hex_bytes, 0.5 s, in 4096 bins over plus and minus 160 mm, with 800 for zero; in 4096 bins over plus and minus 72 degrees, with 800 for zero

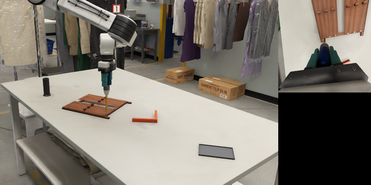R -158 456 1504, -1 100 0, 42 0 91, 34. Base. Camera 644, 1 32 95, 100 -3 0

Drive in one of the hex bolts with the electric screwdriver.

8377D2856800800800FF5800800800
